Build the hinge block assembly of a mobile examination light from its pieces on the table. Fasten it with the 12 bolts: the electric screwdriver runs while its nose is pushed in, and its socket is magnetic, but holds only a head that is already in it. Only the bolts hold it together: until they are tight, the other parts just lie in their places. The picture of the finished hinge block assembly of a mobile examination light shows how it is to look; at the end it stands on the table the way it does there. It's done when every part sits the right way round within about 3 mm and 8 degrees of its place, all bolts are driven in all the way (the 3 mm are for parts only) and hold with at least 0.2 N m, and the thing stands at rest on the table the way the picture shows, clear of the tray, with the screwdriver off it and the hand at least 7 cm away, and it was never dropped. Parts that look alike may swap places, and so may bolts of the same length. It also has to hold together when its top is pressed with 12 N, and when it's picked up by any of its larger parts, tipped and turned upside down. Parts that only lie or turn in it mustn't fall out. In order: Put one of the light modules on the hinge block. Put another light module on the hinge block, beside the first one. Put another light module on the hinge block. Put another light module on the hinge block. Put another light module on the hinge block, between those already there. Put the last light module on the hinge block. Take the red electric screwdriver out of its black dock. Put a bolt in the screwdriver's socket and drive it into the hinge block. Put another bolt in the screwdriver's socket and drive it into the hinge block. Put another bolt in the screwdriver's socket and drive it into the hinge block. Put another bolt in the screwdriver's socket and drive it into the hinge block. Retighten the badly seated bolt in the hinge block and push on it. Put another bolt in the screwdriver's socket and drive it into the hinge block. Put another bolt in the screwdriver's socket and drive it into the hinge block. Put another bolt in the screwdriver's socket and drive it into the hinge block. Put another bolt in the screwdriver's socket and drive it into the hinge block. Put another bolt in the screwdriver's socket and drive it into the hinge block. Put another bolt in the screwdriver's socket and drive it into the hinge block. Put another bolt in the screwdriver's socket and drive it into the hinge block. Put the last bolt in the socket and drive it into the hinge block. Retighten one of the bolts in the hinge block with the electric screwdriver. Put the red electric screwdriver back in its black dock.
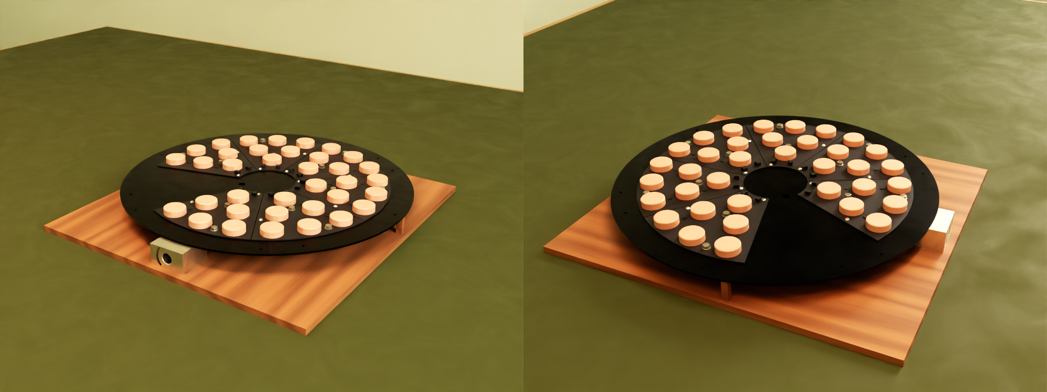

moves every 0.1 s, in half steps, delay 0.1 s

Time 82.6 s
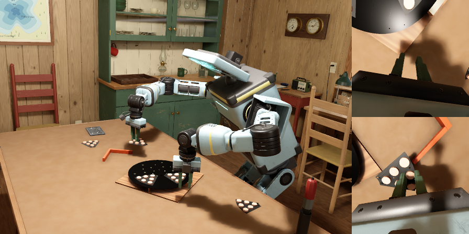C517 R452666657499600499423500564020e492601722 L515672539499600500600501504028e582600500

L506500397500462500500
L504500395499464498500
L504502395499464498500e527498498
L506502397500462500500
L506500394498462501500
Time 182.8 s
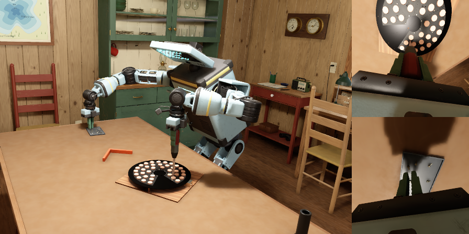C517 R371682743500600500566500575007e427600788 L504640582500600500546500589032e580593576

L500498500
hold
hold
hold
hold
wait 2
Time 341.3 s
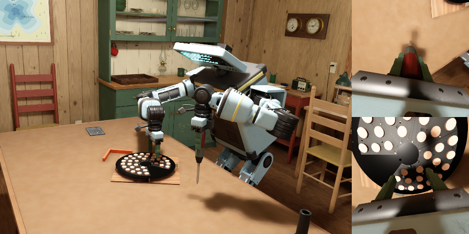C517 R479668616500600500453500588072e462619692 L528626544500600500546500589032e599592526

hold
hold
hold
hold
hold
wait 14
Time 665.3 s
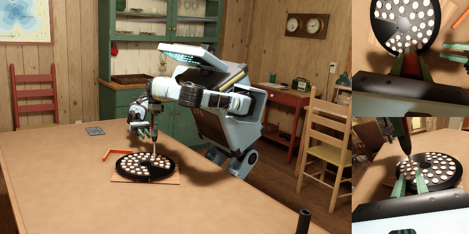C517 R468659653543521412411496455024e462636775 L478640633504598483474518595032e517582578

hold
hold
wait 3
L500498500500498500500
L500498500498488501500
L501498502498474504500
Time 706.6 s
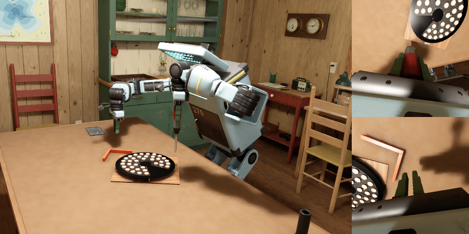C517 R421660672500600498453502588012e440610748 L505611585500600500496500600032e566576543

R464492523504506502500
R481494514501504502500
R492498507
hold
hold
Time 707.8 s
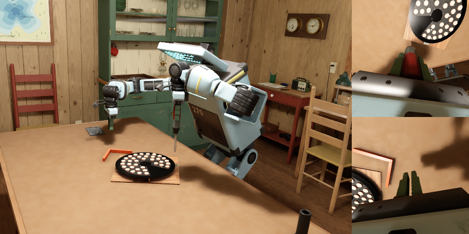C517 R414659679500600500457500590007e438610753 L503611587500600500496500600032e564576547

B497477500
B496474500
B496471500
B496468500
B495466500
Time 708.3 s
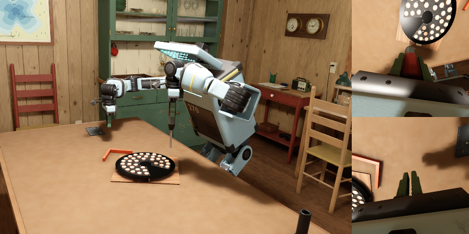C517 R409659692500600500457500590007e432610767 L497611600500600500496500600032e558576561

B495465500
B495464500
B495463500
B495463500
B495464500
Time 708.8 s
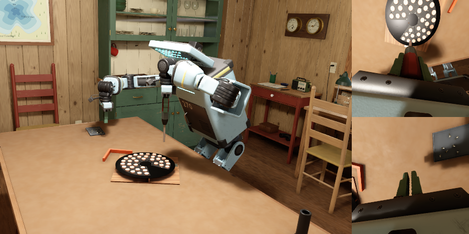C517 R400659710500600500457500590007e424610785 L489611619500600500496500600032e549576579

B495464500
B495465500
B495468500
B496470500
B496473500
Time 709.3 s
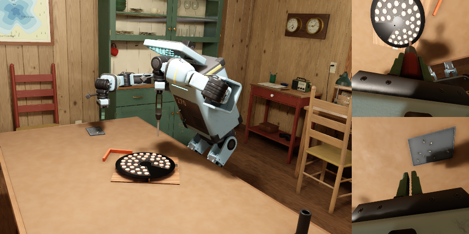C517 R392659728500600500457500590007e416610802 L481611637500600499496501600032e542576596

B497476500
B497480500
B498483500
B498487500
B499492500
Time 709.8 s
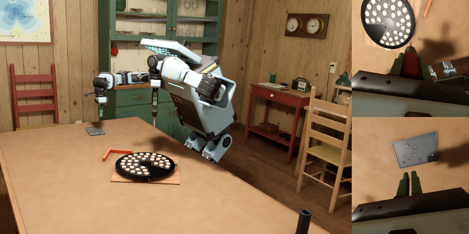C517 R388659739500600500457500590007e412610812 L476611647500600500496500600032e537576606

B499496500
hold
hold
hold
hold
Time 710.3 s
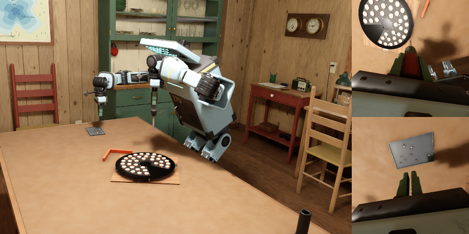C517 R387659740500600500457500590007e412610813 L476611649500600500496500600032e537576607

hold
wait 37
R498502501500496500500
R497506503503488500500
R495514504506474500500
R492520507510458499500
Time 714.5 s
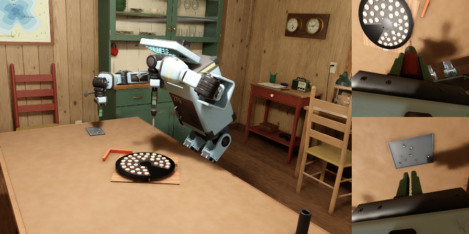C517 R386661740500600502448498585007e411610812 L476611649500600500496500600032e537576607

R489528509513446497500
R488532508513436494500
R487534509515430492500
R485534510515428492500
R486536512513432491500
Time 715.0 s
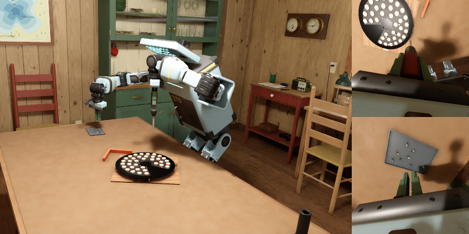C517 R383669743500599515408494539007e410612807 L476611649500600500496500600032e537576607

R489540509514438488500
R491540505511452491500
R493536504508468493500
R495530504505482496500
R498524501502492499500
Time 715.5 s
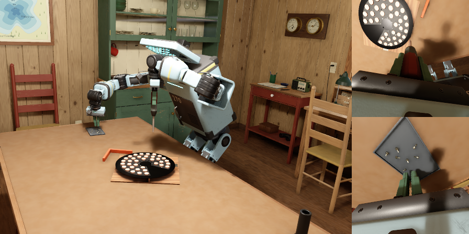C517 R380679745500597524400500500007e410615802 L476611649500600500496500600032e537576607

R500514500
R500504500
hold
hold
R500500500
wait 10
R500500500501500502500
R500502500506500500500
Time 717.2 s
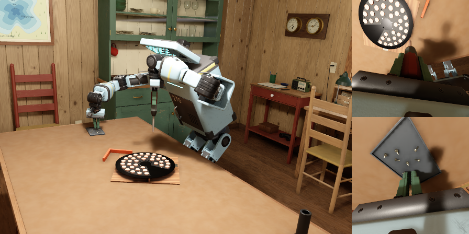C517 R380681745499597525400500499007e410616801 L476611649500600500496500600032e537576607

R502502499510500499500
R500504497516500500500
R500504497518500500500
R500504497518502500500
R500504497515502502500
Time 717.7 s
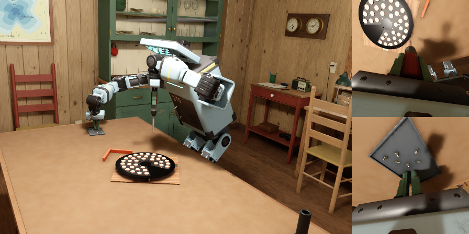C517 R380682744500593538400500500007e410616793 L476611649500600500496500600032e537576607

R502506496513500502500
R502506496
R500506494503500500500
R500508494
R500508494
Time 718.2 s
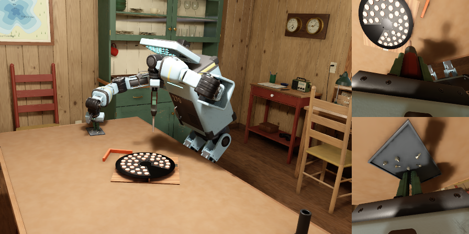C517 R381684743499590544400499500007e410617788 L476611649500600500496500600032e537576607

R499506496
R500504497
hold
R502504499
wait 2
R502504499499500498503
R502504499499500498503
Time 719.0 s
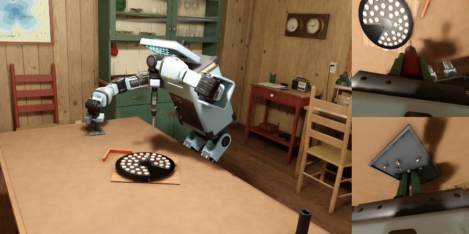C517 R381685742499590544400499500007e411618787 L476611649500600500496500600032e537576607

R502504499500500500491
hold
hold
hold
R498498501
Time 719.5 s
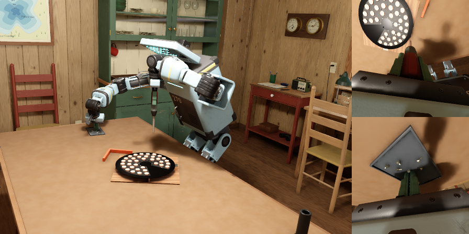C517 R381685742500590544400500500001e411618787 L476611649500600500496500600032e537576607

R500486500
R500476500
R500472500
R500478500
hold
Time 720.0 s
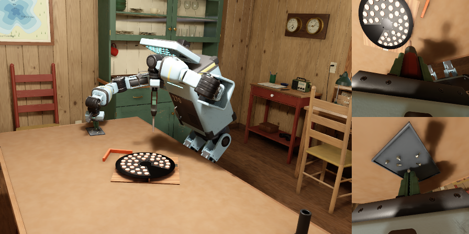C517 R381680742500590544400499500002e410615788 L476611649500600500496500600032e537576607

hold
hold
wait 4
R500494500 L497498505
R502484499499500498500 L492496515501500502500
R510474494496498495500e495478507 L482496529504500505500
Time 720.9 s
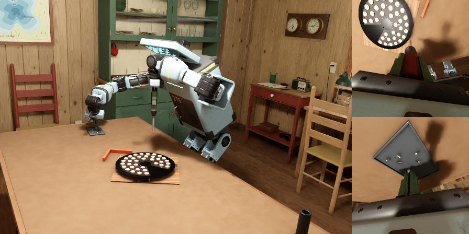C517 R381678742500590544400500500002e410615788 L475611650500600500496500600032e536576608

R524470485491494492500e494468508 L472496543505500506500
R540468470483490486500 L462494560507500508500
R557472456475484477500 L452490573508500509500
R573480444468480472500 L448492580509500511500
R581486435462478472500 L449496579509500511500
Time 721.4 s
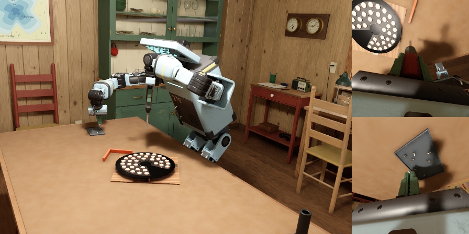C517 R391671733508595529401512489002e409611791 L465610665494600506496494600032e523574613

R584488432459478472500e501512513 L459504568508500509500
R587490432458476473500 L468512552505500506500e465498520
R588488431455476476500 L479520534504500505500
R589486428453476477500e510542505 L487524519
R587490429455478478500 L494526508
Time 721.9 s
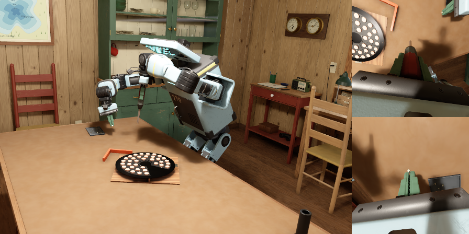C517 R415667715529596495412524460002e410617794 L456613680487599511497488599032e514575618

R586486428452478481500 L497514503
R586484431451478484500 L500506500
R588484431450480485500
R584484435454482487500 L500498500
R572486445460486490500
